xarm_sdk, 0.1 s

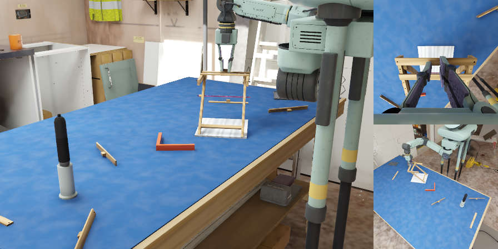R 647 -302 226, 1 1 -100, -90 -44 -1, 17. Base. Camera -184 1107 529, 56 -77 -32, -81 -59 -1
arm.set_servo_cartesian([647.3, -302.2, 226.3, -179.5, 0.2, -63.9])
arm.set_gripper_position(123)
base.move(0.0, 0.0, 0.0)

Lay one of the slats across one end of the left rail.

arm.set_servo_cartesian([648.1, -301.7, 227.3, -180.0, 0.1, -63.9])
arm.set_gripper_position(101)
base.move(0.0, -0.2, 0.0)
